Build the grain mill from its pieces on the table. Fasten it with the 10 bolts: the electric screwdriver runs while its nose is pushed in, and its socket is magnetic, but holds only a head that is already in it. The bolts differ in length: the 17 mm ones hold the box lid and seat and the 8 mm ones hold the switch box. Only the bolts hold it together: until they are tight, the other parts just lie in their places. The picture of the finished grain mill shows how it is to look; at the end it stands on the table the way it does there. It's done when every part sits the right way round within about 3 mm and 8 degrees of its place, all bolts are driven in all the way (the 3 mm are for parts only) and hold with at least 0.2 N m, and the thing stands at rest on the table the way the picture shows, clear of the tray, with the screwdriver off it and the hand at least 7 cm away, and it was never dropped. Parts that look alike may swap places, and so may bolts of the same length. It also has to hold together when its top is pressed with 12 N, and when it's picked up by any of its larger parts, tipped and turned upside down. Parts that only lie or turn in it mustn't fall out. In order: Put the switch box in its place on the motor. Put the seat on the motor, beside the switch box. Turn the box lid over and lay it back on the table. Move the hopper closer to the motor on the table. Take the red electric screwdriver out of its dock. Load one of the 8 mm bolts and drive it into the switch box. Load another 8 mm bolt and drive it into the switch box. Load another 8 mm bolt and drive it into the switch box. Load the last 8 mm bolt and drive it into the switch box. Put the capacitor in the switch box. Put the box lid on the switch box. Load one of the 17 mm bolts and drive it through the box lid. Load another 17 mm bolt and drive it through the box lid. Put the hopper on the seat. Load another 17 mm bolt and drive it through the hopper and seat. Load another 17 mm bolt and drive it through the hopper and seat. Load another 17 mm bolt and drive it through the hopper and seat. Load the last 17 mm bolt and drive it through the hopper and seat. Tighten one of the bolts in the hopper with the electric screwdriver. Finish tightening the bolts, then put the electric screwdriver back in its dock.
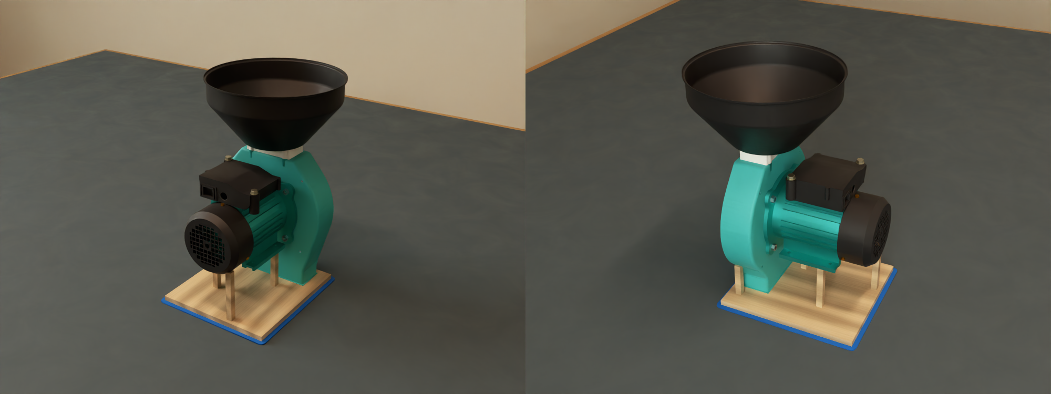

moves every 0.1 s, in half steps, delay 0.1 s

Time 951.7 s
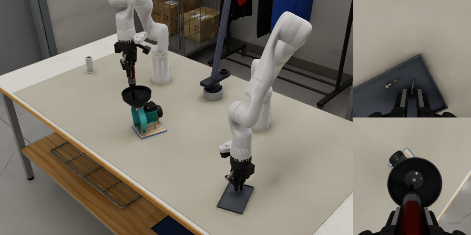C533 R443703648502600499472500404030e442611727 L546771541501600499579500561012e588631573

R500454503 L499476501500474500500
R501438499 L500480503500462500503
R504432496 L500486503500450500503
R507428490 L500490503500442500503
R517428483 L497492503500440500497
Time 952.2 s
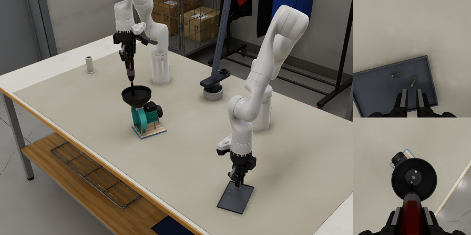C533 R443691648502600499472500404030e443610728 L546766541501600499559500581014e586627577

R529436476 L500496503500438500495
R539452466 L499496504501436501500
R545470457 L500496503500436500500
R547488451 L497496503500438500500
R552504447 L496496504500438500500
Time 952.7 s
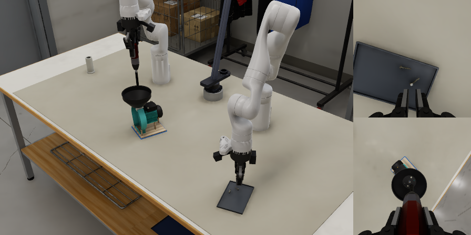C533 R452677640503600500472500404030e447615715 L546765542501600500500500600010e578623582

R552520447 L500496503500436500500
R549534450 L499498504500436500500
R543538456 L500496503500438500500
R535538461 L497494503500438500503
R528536471500500500500 L499496504500438500500
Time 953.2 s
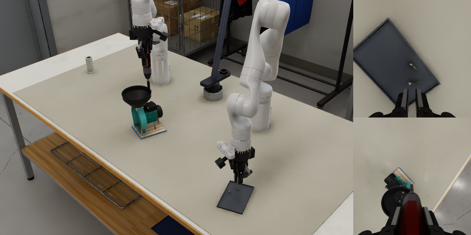C533 R464683628502600500472500404030e452621704 L546764542500600501450499587010e573622585

R517526483 L497496506500438500500
R507510493 L500496503500436500500
L497496503500436500496
L499496504501438499500
R500498500 L499496504500438500500
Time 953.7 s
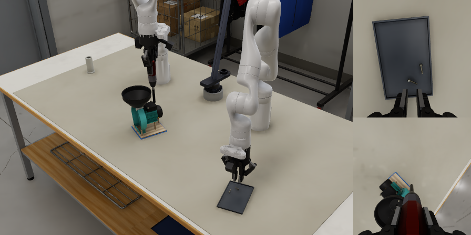C533 R468688624502600500472501404030e454624700 L546763543500600501411499545013e566620588

L500496503500438500500
L499496504500442500500
L497496503500448500500
L499498501500458500500
L500500503501468499500
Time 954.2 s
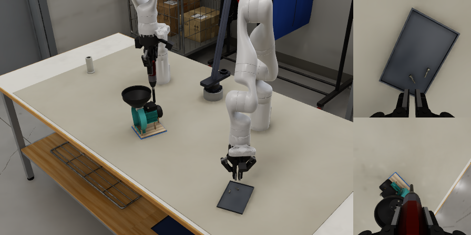C533 R468688624502600500472501404030e454624700 L546762544499600501400499493008e560619592

L500500503501480499500
hold
L500500500500498500500
hold
hold
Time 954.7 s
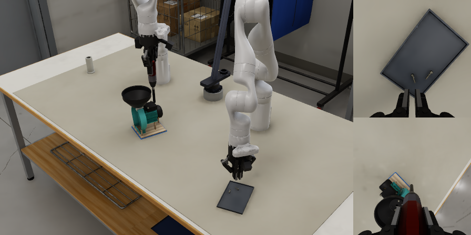C533 R468688624502600500472501404030e454624700 L546762545499600501403500477008e558619592

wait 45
L500502500500498500500
L500506500500494500500
L500514500500486500500
L499520499500480500500
L497524497499474499500
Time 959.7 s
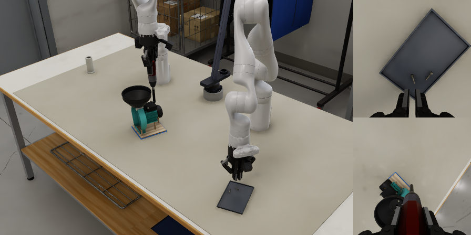C533 R468688624502600500472501404030e454624700 L546763545499600501404499472008e557620592

L496528499499472499500
L497530500500474500500
L499526499500480500500
L500520497500488500500
L499516499500494500500
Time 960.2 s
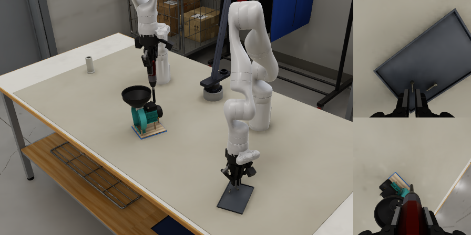C533 R468688624502600500472500404030e454624700 L546770545500600501413500452008e552624588

L500512500
L500510500500500500492
L500506500
hold
hold
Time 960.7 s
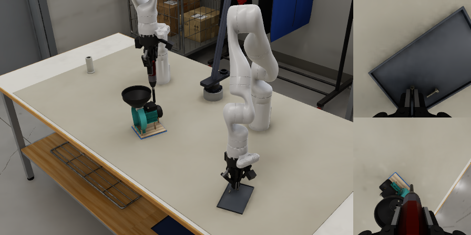C533 R468688624502600500472500404030e454624700 L545773544499600501414500449002e551626586

L501502501
hold
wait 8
Le487502504
hold
hold
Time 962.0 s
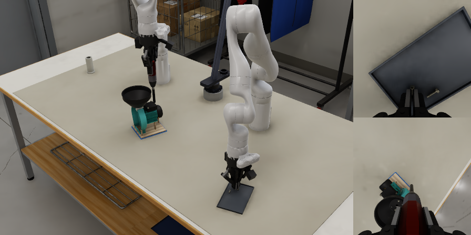C533 R468688624502600500472501404030e454624700 L545773545499600501414500449002e551626587

hold
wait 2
R500502500 L501498501
R500504500 L500492503
R500510500 L496482504501504501500
R500516500 L490474507503510503500
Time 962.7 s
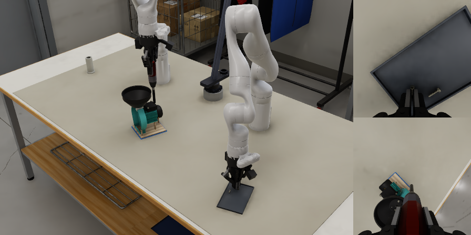C533 R468689624502600500472501404030e454624700 L546772545499600501414500449002e550626587

R500518500 L483472517507520504500
R500518500 L476472524513532507500
R499516501 L465474533517542511500
R500514500 L458480540520550514500
R500506500 L451482545520556520500
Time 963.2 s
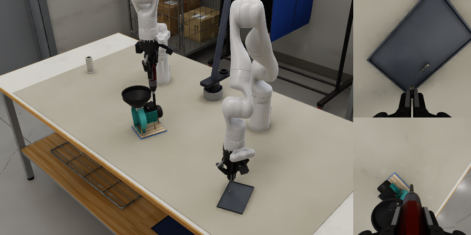C533 R468694624502600500472501404030e453624701 L540766550496599510405499470002e555622589

L450484546520558522500
L453486549520558525500
L453488552519558529500
L453488552517556531500
L451488550516554532500
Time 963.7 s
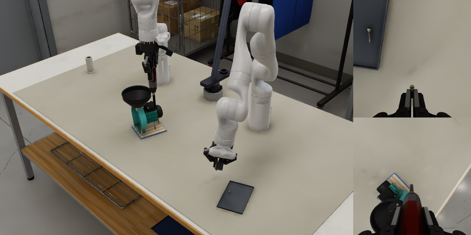C533 R468695624502600500472500404030e453624701 L527761562487594531404480519002e562625583

L450488549516554535500
L451488547515552539500
L450486552513550541500
L450484552512548542500
L450482552511548544500
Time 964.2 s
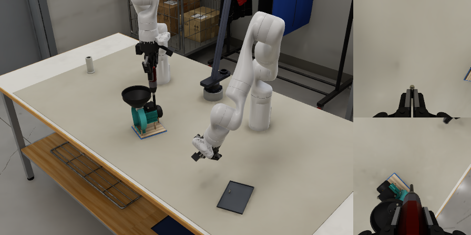C533 R468695624502600500472500404030e453624701 L514758575478584550435449556002e569631574

L454484547511546547500
L453482549509544548500
L453482549508542549500
L450482552508540552500
L451486550506538554500
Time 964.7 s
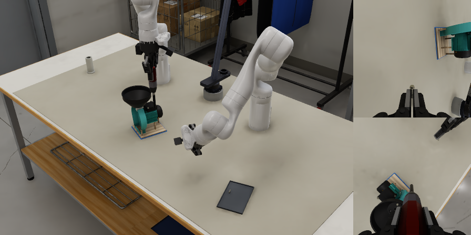C533 R468695624502600500472500404030e453624701 L501753589471568567488428568002e574642564

L451486550506534556500
L450484549505532558500
L450484546505530558500
L448484547504528559500
L451484547502524561500
